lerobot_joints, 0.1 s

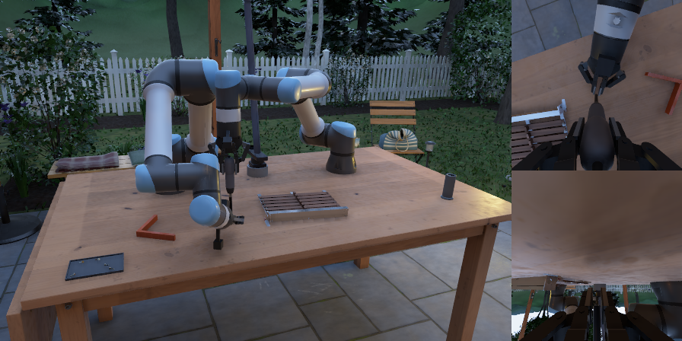R joints -9 39 87 69 72 11, 534 -282 50, -74 43 -51, -50 -86 0, 11. L joints 48 49 38 88 90 30, 512 -272 227, 3 0 -100, -31 -95 -1, 34. Camera 1639 -570 612, -90 31 -32, 32 95 1
{"right_j1.pos": -8.8, "right_j2.pos": 39.5, "right_j3.pos": 87.3, "right_j4.pos": 69.5, "right_j5.pos": 72.2, "right_j6.pos": 11.2, "right_grip.pos": 13, "left_j1.pos": 47.7, "left_j2.pos": 48.6, "left_j3.pos": 38.4, "left_j4.pos": 88.2, "left_j5.pos": 90.5, "left_j6.pos": 29.7, "left_grip.pos": 40}

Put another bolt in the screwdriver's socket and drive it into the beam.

{"right_j1.pos": -9.0, "right_j2.pos": 39.7, "right_j3.pos": 86.9, "right_j4.pos": 69.3, "right_j5.pos": 72.3, "right_j6.pos": 11.1, "right_grip.pos": 13, "left_j1.pos": 47.5, "left_j2.pos": 47.7, "left_j3.pos": 38.6, "left_j4.pos": 87.6, "left_j5.pos": 90.5, "left_j6.pos": 29.5, "left_grip.pos": 29}
